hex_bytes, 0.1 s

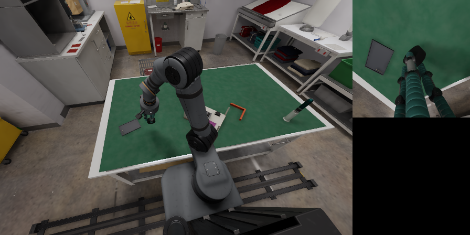R -175 628 458, -19 97 13, 96 16 21, 27. Base. Camera 773, 0 80 60, 100 0 0

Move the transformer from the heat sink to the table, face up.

800800800800800800D7A80D891800
